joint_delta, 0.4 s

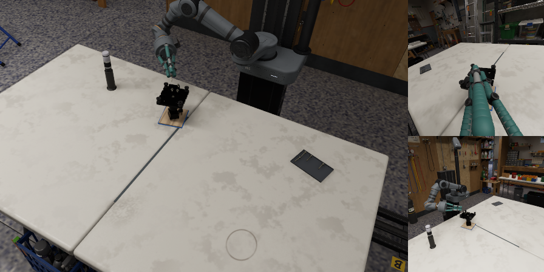R joints 14 75 59 86 4 133 127, 440 -277 197, 76 64 -13, 60 -61 52, 14. Torso joints 670. Base. Camera 1534 391 1098, -64 -29 -71, -45 89 4

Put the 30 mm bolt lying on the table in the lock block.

R503499504496505499517486
